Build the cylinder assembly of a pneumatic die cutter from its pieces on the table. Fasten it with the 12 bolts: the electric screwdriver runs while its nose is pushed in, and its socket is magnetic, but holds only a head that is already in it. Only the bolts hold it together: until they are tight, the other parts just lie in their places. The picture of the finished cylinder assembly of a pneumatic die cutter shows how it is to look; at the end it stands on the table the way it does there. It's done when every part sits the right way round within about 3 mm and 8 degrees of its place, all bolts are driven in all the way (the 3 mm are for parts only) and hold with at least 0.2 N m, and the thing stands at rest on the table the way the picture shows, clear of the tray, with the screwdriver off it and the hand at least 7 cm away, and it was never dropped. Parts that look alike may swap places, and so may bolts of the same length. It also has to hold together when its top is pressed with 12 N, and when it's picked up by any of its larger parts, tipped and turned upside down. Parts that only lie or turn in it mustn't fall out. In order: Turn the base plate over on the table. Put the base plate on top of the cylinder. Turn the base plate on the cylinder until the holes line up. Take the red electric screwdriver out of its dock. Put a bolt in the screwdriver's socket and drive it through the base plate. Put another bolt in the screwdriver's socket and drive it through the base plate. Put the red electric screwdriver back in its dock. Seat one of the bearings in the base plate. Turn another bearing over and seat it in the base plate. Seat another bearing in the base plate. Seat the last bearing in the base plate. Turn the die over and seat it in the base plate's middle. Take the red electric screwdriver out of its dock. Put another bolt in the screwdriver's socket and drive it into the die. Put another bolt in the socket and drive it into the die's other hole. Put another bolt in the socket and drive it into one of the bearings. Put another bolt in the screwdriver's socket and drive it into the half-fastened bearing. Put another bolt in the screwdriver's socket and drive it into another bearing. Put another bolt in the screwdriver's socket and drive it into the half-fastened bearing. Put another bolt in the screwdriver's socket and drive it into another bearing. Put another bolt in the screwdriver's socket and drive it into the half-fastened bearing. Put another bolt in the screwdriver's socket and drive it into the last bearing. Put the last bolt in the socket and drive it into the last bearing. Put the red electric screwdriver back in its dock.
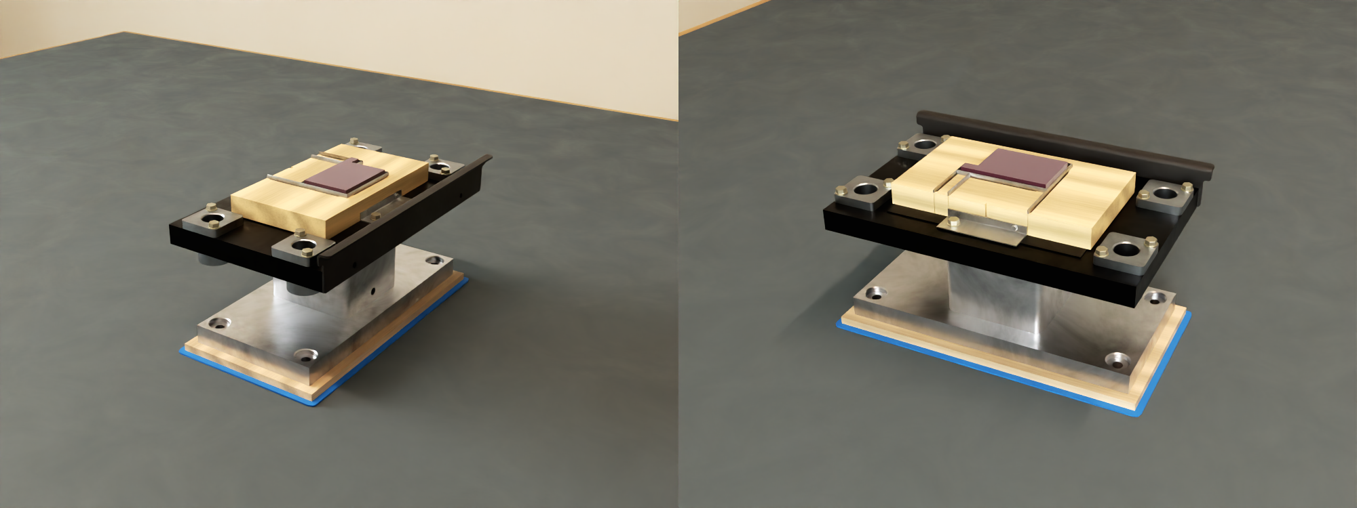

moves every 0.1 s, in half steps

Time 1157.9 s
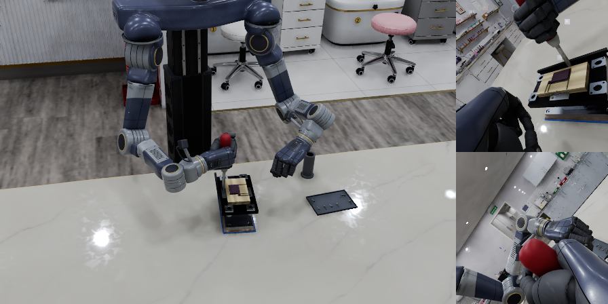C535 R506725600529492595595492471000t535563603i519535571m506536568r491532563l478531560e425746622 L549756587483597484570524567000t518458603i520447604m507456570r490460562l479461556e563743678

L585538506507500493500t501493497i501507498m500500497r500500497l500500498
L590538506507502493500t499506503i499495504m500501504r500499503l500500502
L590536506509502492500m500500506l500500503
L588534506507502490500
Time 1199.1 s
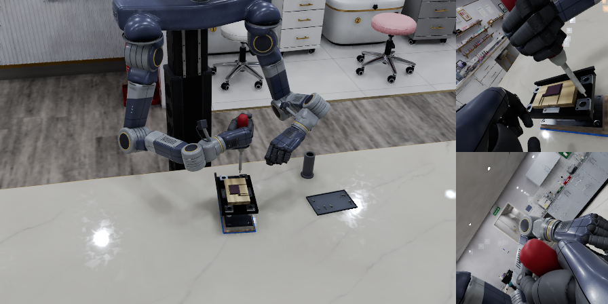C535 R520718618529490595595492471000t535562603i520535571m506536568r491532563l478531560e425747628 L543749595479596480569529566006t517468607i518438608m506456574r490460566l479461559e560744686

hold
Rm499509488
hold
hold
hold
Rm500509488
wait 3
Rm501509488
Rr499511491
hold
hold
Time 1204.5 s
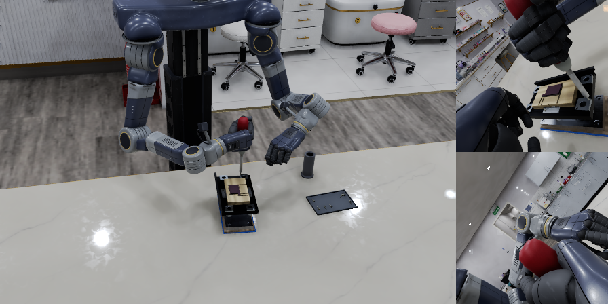C535 R520721619529490595595492471000t535562603i520535571m505536568r491532563l478531560e425747629 L543749595479596480569529566006t517468607i518438608m506456574r490460566l479461559e560744686

hold
R499498501r498511491
R501500501
hold
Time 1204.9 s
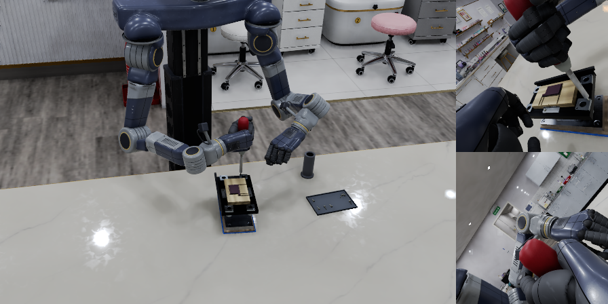C535 R520721619528490595595492471000t535562603i520535571m505536568r490532563l478531560e425747629 L543749595479596480569529566006t517468607i518438608m506456574r490460566l479461559e560744686

R499498501
hold
hold
Rr499512492
hold
hold
hold
hold
hold
hold
hold
hold
hold
Rr499512492
hold
hold
hold
hold
hold
hold
hold
Rr499511491
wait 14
Ri501510483
Rr499512492
Rl500509488
hold
Ri503510484
hold
hold
hold
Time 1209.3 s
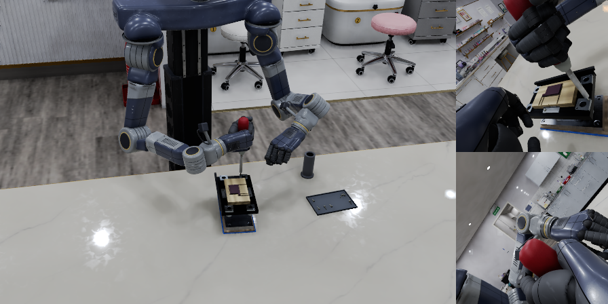C535 R520721619529490595595492471000t535562603i520535571m505536568r491532563l478531560e425747629 L543749595479596480569529566006t517468607i518438608m506456574r490460566l479461559e560744686

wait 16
Rl501509489
hold
hold
hold
hold
hold
hold
hold
Rl500509489
hold
hold
R497500500
hold
R497502500
hold
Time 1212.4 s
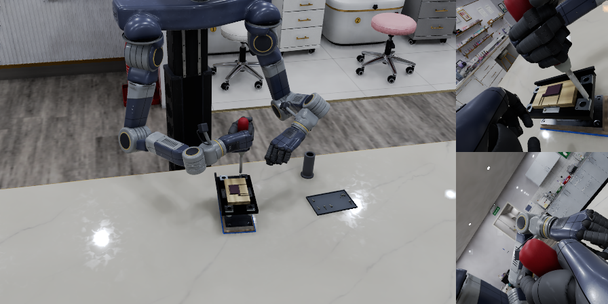C535 R520722618529490595595492471000t535562603i520535571m505536568r491532563l478531560e425747629 L543749595479596480569529566006t517468607i518438608m506456574r490460566l479461559e560744686

R499502501
hold
R499502501
hold
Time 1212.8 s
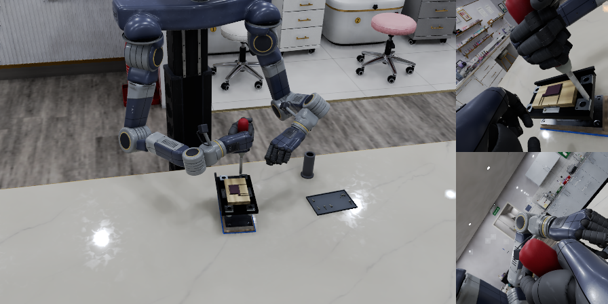C535 R520722618529490595595492471000t535562603i520535571m505536568r491532563l478531560e425747629 L543749595479596480569529566006t517468607i518438608m506456574r490460566l479461559e560744686

R499500504
hold
R499498504
R497498506
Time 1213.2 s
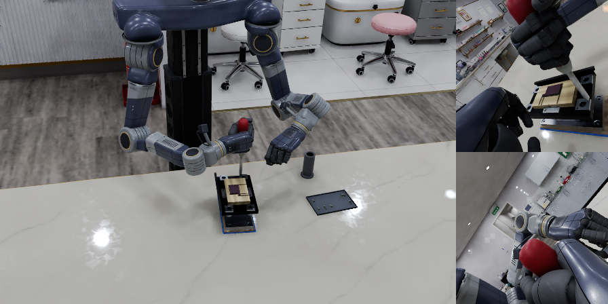C535 R520722618529490595595492471000t535562603i520535571m505536568r491532563l478531560e425747629 L543749595479596480569529566006t517468607i518438608m506456574r490460566l479461559e560744686

R496498504
R496498501
hold
R497498500
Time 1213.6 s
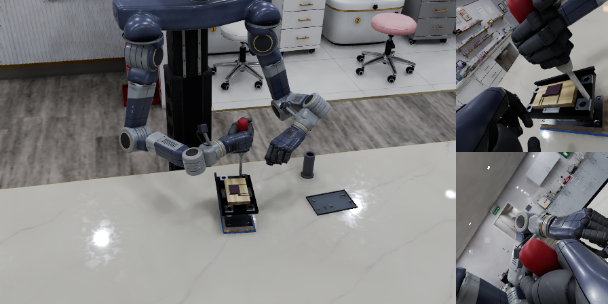C535 R520722619528490595595491471000t535562603i520535571m505536568r491532563l478531560e425747630 L543749595479596480569529566006t517468607i518438608m506456574r490460566l479461559e560744686

Rm501509488
R499500501
hold
hold
